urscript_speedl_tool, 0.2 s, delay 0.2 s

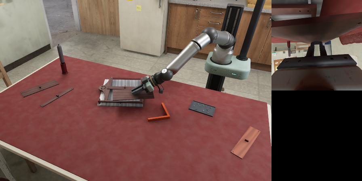R -10 748 1032, -86 50 -8, 9 0 -100, 17. Base. Camera 1616, 0 58 81, 100 0 0

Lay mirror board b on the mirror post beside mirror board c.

speedl(in_tool([0.003, -0.121, 0.119, 0.17, 0.01, 0.10]), a=5)
rq_move(255)
set_base([0.000, 0.000, 0.00])
